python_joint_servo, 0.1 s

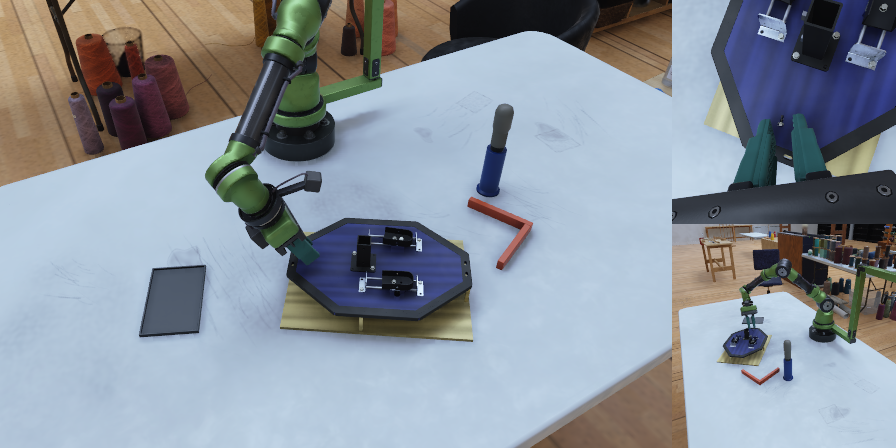R joints 14 44 -33 89 17 94 4, 395 -182 75, 4 47 -88, 100 -9 0, 20. Camera 1015 -469 768, -64 36 -68, 49 87 -1
arm.servo_j([0.244, 0.768, -0.574, 1.552, 0.299, 1.634, 0.075])
arm.gripper.move(0.020)

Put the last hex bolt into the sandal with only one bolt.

arm.servo_j([0.471, 0.864, -0.431, 1.484, 0.329, 1.908, -0.071])
